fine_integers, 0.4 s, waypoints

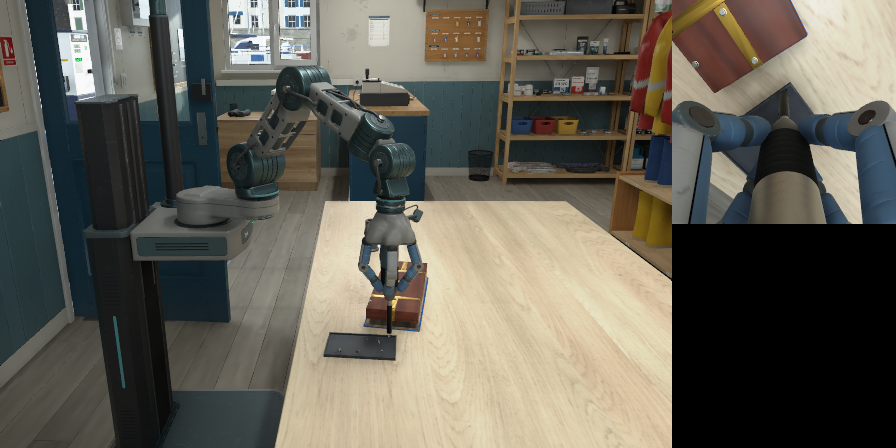R 528 -371 890, -2 -5 -100, 4 -100 5, 24, tips 0 -27 155, 28 0 156, 0 16 156, -15 0 156. Base. Camera 430 -1495 1374, -1 95 -30, 100 1 -1
52824,-37130,89038,30884,594,-366,2424,0,-2678,15524,2795,0,15591,0,1646,15627,-1520,0,15621,0,0,0

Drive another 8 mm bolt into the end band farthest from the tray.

47477,-38120,87955,30843,1065,5788,959,0,113,14020,-1410,-1100,12885,100,-1451,13428,1876,-1000,13220,3,0,-1
